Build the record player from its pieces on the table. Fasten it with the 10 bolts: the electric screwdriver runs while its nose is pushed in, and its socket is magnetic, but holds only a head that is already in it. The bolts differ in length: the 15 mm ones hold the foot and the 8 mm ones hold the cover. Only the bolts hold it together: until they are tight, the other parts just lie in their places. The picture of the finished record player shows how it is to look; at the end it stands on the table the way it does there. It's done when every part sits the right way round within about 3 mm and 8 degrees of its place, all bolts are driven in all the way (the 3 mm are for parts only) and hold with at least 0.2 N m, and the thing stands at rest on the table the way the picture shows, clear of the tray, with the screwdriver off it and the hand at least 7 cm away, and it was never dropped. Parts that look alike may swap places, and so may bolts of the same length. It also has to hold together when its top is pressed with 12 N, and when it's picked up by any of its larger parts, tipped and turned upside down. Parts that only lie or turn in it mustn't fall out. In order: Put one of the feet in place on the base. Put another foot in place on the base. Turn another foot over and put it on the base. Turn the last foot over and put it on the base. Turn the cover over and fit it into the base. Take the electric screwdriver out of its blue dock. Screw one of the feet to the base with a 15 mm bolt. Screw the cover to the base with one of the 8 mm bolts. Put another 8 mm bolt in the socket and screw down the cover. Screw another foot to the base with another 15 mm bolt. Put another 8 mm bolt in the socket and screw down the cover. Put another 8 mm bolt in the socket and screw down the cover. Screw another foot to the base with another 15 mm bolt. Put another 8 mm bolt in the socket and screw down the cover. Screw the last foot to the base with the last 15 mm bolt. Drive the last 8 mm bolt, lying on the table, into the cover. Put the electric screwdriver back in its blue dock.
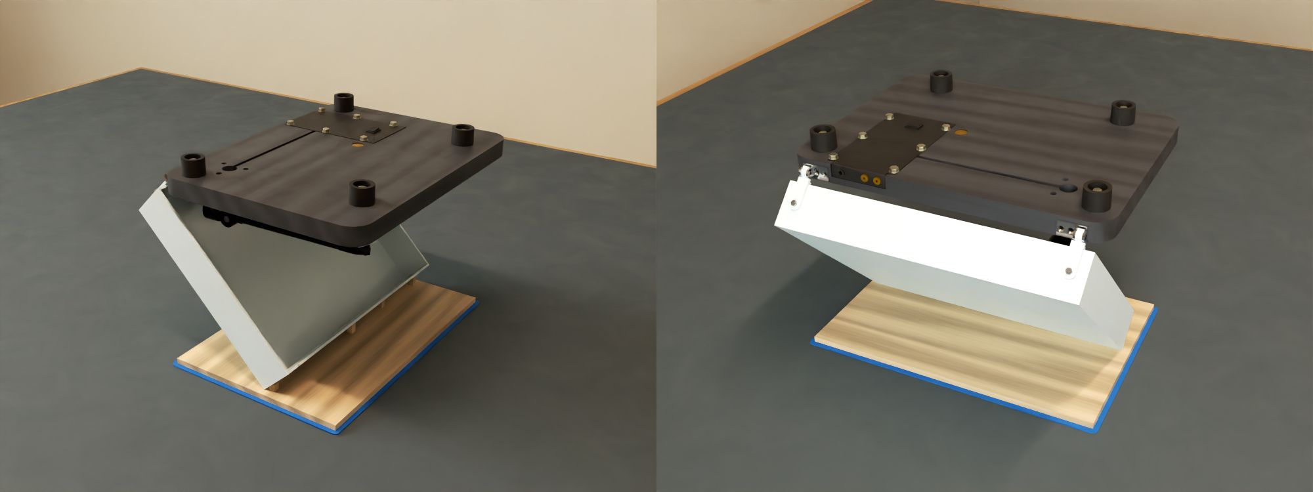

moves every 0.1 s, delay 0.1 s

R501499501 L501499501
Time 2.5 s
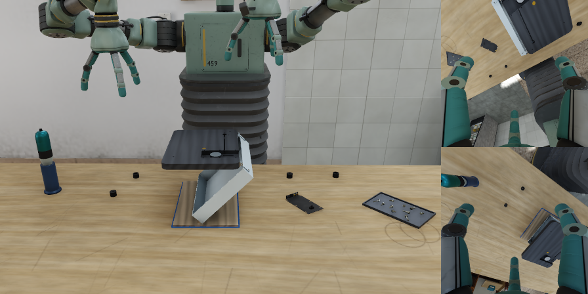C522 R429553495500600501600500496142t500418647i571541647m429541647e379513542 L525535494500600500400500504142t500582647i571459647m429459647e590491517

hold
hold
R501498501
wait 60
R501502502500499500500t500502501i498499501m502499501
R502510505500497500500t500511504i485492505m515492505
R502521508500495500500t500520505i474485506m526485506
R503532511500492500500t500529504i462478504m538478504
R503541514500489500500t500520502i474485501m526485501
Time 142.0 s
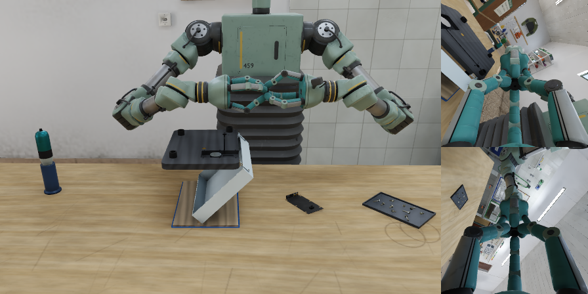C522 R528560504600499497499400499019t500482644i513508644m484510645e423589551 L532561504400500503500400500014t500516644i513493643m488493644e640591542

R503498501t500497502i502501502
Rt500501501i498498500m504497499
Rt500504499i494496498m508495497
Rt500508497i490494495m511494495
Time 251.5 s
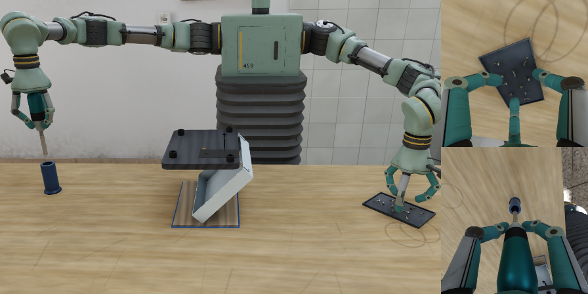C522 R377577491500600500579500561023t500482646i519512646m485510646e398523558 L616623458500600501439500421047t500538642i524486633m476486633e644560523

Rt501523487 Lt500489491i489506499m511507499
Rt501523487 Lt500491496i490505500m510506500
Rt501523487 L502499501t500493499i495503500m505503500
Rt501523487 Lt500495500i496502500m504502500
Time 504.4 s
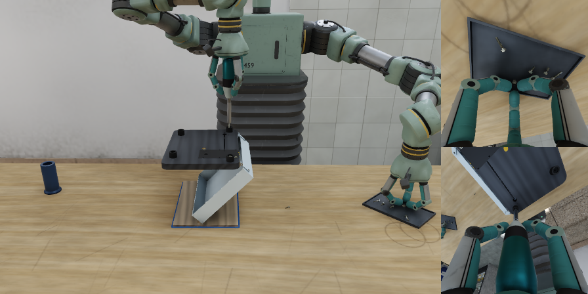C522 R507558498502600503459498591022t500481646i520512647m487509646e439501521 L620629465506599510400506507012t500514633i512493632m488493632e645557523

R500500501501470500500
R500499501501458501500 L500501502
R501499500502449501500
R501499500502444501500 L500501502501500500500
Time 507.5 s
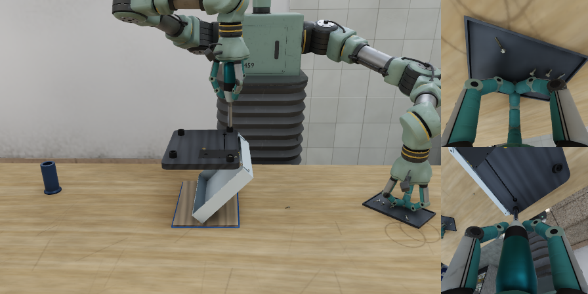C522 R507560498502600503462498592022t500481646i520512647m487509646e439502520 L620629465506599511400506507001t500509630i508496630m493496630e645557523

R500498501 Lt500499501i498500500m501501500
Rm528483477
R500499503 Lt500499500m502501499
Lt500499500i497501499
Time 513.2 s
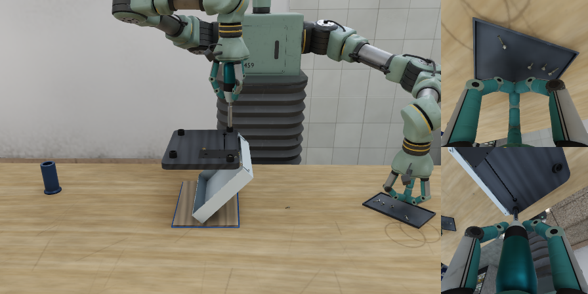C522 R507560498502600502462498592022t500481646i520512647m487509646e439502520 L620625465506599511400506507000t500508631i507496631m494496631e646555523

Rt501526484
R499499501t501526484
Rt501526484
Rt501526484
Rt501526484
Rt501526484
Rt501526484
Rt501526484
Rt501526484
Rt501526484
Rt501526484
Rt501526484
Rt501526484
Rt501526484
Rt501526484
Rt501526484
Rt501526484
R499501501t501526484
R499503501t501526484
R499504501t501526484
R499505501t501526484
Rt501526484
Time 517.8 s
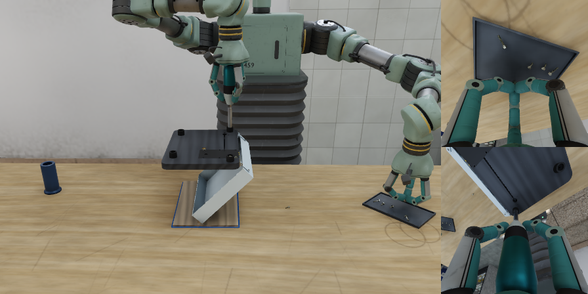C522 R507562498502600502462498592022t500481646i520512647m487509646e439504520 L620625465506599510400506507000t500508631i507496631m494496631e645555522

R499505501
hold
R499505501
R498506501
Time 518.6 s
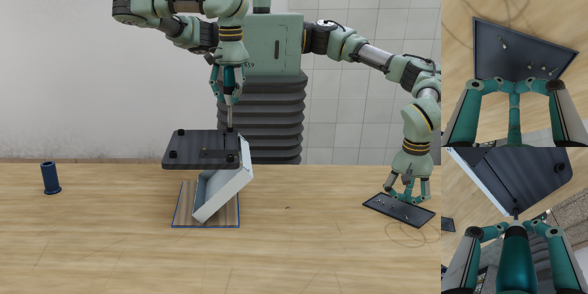C522 R507562498502600502462499592022t500481646i520512647m487509646e439504520 L620625465506599510400506507000t500508631i507496631m494496631e645555522

Rt501526485
R498509501t500525485i467480476m529482476
hold
R498510501
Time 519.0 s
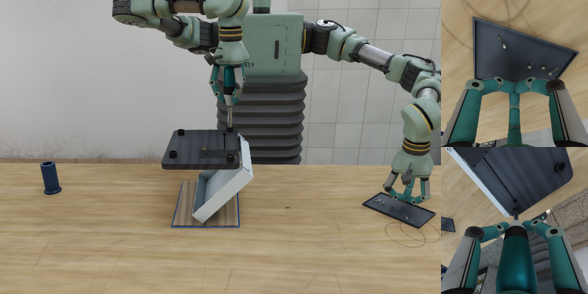C522 R507563498502600502462499592022t500481646i520512647m488509646e439504520 L620625465506599510400506507000t500508631i507496631m494496631e645555522

hold
hold
R498510501
hold
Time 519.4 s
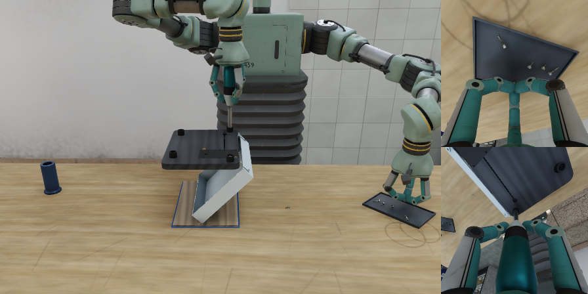C522 R507563498502600502462499592022t500481646i520512647m487509646e439504520 L620625465506599510400506507000t500508631i507496631m494496631e645555522

hold
hold
hold
R498510500
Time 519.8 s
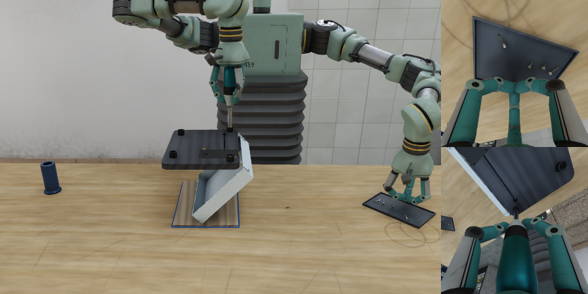C522 R507563499502600502461499592022t500481646i521511647m489510646e439504520 L620625465506599510400506507000t500508631i507496631m494496631e645555522

hold
hold
hold
hold
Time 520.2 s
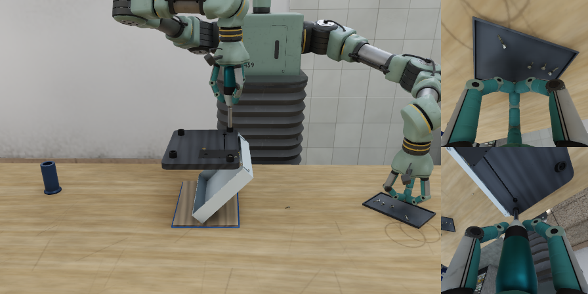C522 R507563498502600502462499592022t500481646i521511647m489509646e439504520 L620625465506599510400506507000t500508631i507496631m494496631e645555522

hold
hold
hold
hold
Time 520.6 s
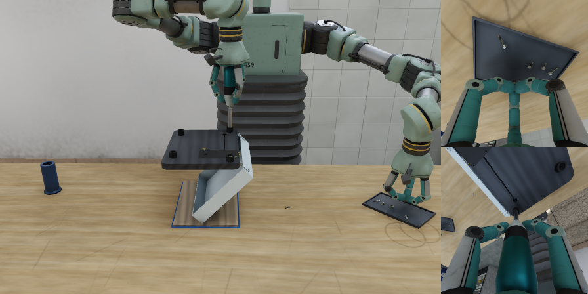C522 R507563498502600502462499592022t500481646i521511647m489509646e439504520 L620625465506599510400506507000t500508631i507496631m494496631e645555522

hold
hold
hold
hold
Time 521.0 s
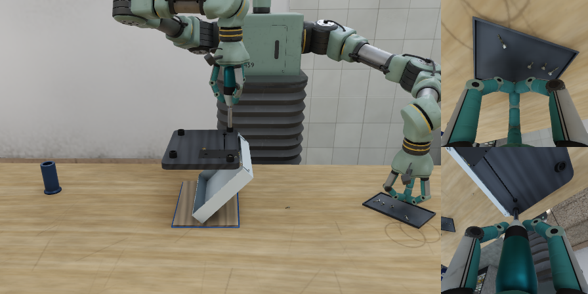C522 R507563498502600502462499592022t500481646i521511647m489509646e439504519 L620625465506599510400506507000t500508631i507496631m494496631e645555522

hold
hold
R498509500 L499497501
R498505500 L497489501
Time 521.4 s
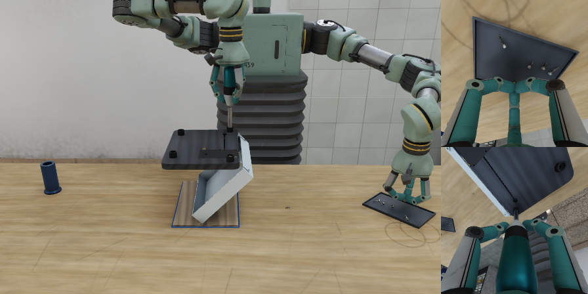C522 R507563498502600502462499592022t500481646i521511647m489509646e439504519 L620625465506599510400506507000t500508631i507496631m494496631e645555522

R498499500 L494481501499500500500
R498494501 L489476501496501503500
R498488501i466481476 L484477502493501505500
R498481501 L480481504489502509500
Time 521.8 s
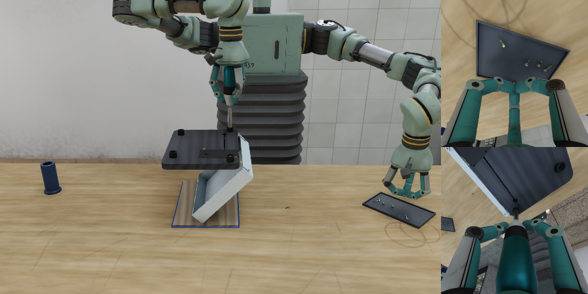C522 R507562498502600503462498592023t500481646i521512647m488509646e439503520 L618619465505600508400504508000t500508631i507496631m494496631e648552524

R501475500500501500500 L477485505486502512500
R509476496500503500500 L474487505484503514500e517517521
R518484491500506500500 L471488504483503515500
R525492485499508500500 L469490503483503515500
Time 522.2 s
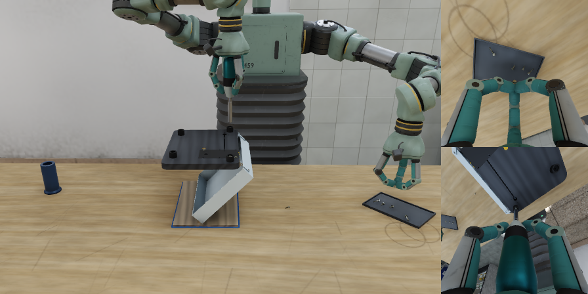C522 R509555497502600503464498593023t500481646i521512647m488509646e442500520 L610614466491599491401492511000t500508631i507496631m494496631e654556531

R528495482499509500500 L468490503483503515500
R531498481500509500500 L468490504483503515500
R533501480500510500500 L468490505483503515500
R533502480500511500500 L467490505482502515500
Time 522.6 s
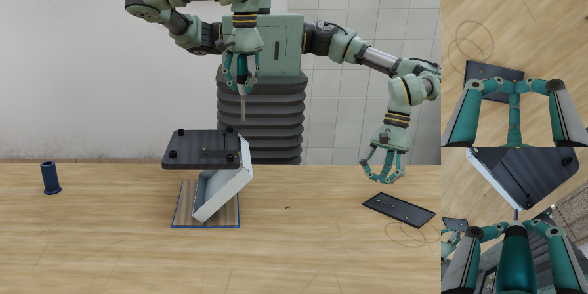C522 R519554491502600503474498596023t500481646i521512647m488509646e454499515 L599611466474593473404478517000t500508631i507496631m494496631e658562538

R533503479499511500500i467480476 L467490504482502515500
R532502479499511500500 L467490504482503514500
R532502479499511500500 L467490503483503514500
R532501479499511500500m529482476 L467490504483503514500
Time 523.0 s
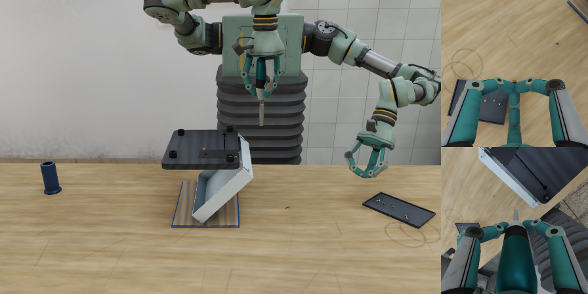C522 R532556482502600502488498599023t500481646i521512647m488509646e467500512 L586607466456577454410465527000t500508631i507496631m494496631e660569545

R532502480499511499500 L467490503483503515500
R531503481499510499500 L467491504482503515500
R528505483499510499500 L466491504482503515500
R525505485500509500500 L466491504482503515500
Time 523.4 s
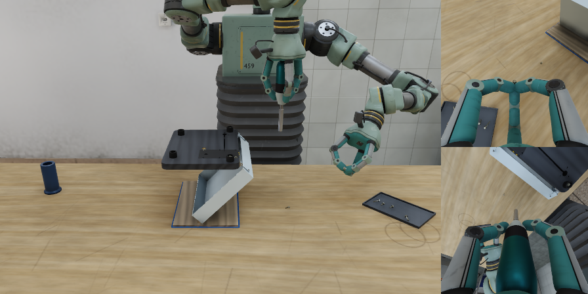C522 R542557475503600502499498600023t500481646i521512647m488509646e480502510 L576604466444560443417458537000t500508631i507496631m494496631e658578550

R521506487500509500500 L466490503483503515500
R517506490500507500500 L466491503483503515500
R514506492499506500500m529483476 L466492503483502515500
R510508494499504500500 L466492503482502514500
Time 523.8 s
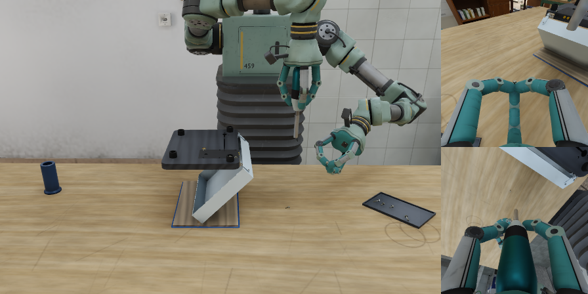C522 R550560471503600502509498600023t500481646i521512647m488509646e490505509 L564601467433536435427453549000t500508631i507496631m494496631e652590555

R507510496 L467492503483502514500
R504511498 L471492503484502512500
R503511499499501499500 L476493502487502510500
R502511500 L485495502492501506500
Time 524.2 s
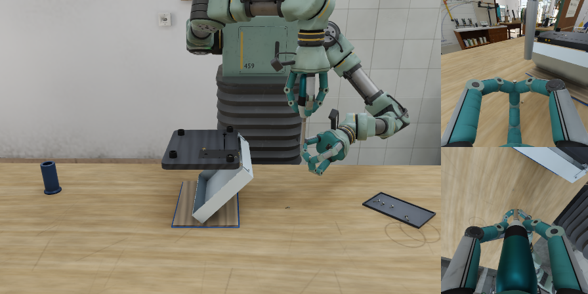C522 R553564469503600501512498599023t500481646i521512647m488509646e493508508 L553598467428512432435452560000t500508631i507496631m494496631e643600558

R501510501
R499506502500501500500 L497498502499500501500
hold
R499498501i467479476 L499498502
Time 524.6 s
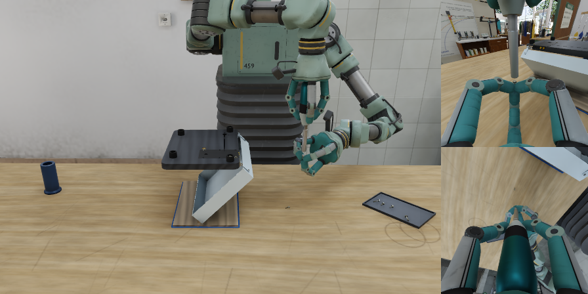C522 R553568468503600501513499599023t500481646i521512647m488509646e492510508 L551597467427506432438453562000t500508631i507496631m494496631e641602559

hold
hold
L499498501
hold
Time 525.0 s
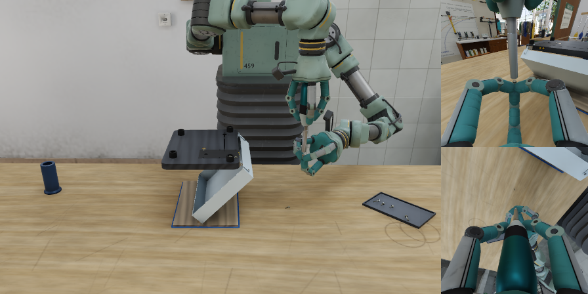C522 R553568468503600501514499599023t500481646i521511647m489509646e492510508 L551597467427506432438453562000t500508631i507496631m494496631e641602559

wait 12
R499498502500499500500
R498498502500495500500
R498498502501490500500
R498499502501485500500
R499499502501482499500
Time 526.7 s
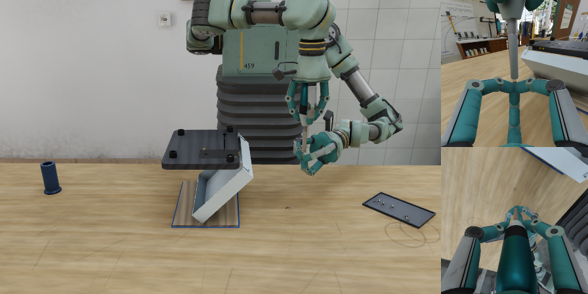C522 R553568468503600502507498600023t500481646i521511647m489509646e493510508 L551597467427506432438453562000t500508631i507496631m494496631e641602559

R499499502501481499500
R499499501500481499500
R498499501500482500500
R498499502500483500500
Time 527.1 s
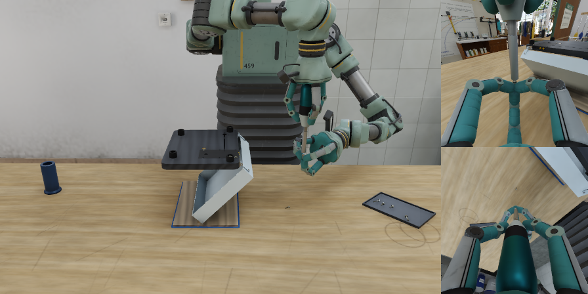C522 R553568468503600503484497599023t500481646i521511647m489509646e493510508 L551597467427506432438453562000t500508631i507496631m494496631e641602559

R498499502501484500500
R499500502501485499500
R499501501501484499500
R499501501501484500500
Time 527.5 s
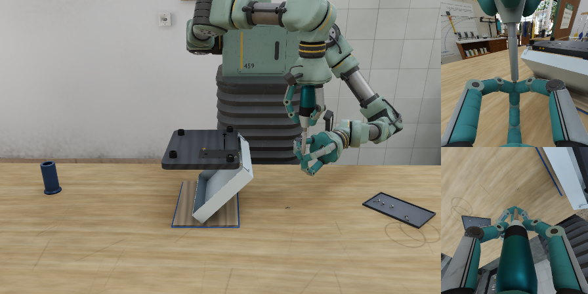C522 R553569468503600505466496594023t500481646i521511647m489509646e494510508 L551597467427506432438453562000t500508631i507496631m494496631e641602559

R499500501500493500500
R499498502499505500500
R498498502499515500500
R498498502499519500500
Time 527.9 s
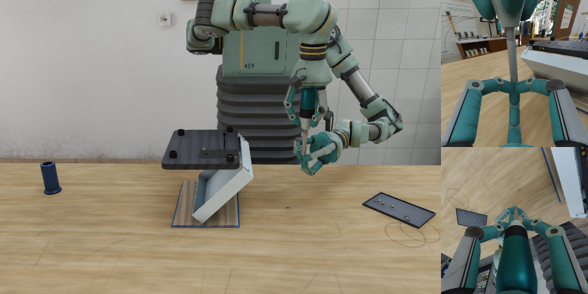C522 R553570468503600505460496592023t500481646i521511647m489509646e494511508 L551597467427506432438453562000t500508631i507496631m494496631e641602559

R498498502499519500500
R499498502499519500500
R499498502499519500500
R499498502499520500500
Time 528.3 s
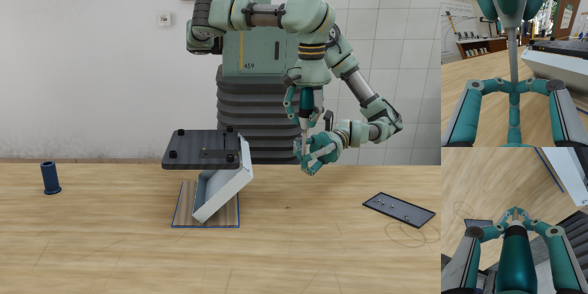C522 R553570468504600504482497598023t500481646i521511647m489509646e493511508 L551597467427506432438453562000t500508631i507496631m494496631e641602559

R498498502499520500500e498506498
R498498502499519500500
R498498502499519501500
R499498503499519501500
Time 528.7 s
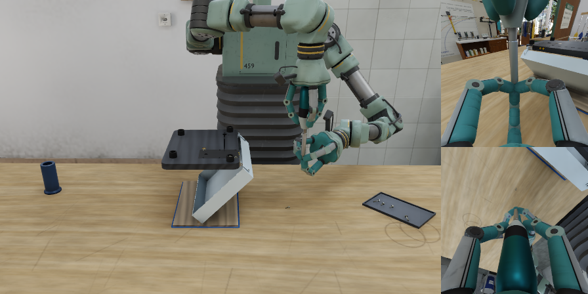C522 R553570468504600502506498600023t500481646i521511647m489509646e491512507 L551597467427506432438453562000t500508631i507496631m494496631e641601559

R499498502499519500500
R499497502499519500500
R498498501499519499500
R498498501500519500500
